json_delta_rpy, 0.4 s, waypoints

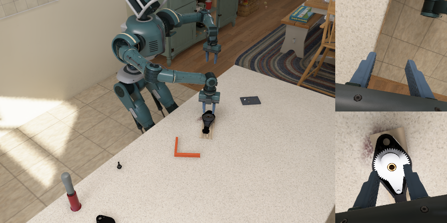R 564 -172 88, -1 1 -100, 94 35 0, 40. L 349 280 132, 0 -1 -100, -100 0 0, 49. Base. Camera 1195 -1485 1199, -45 65 -61, 84 54 -4

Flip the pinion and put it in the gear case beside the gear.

{"right": {"position": {"x": 0.3, "y": 0.8, "z": 11.8}, "rotation": {"roll": -0.1, "pitch": 0.1, "yaw": 0.0}}, "base": {"forward": -0.1, "left": -0.2, "turn_left": 0.0}}
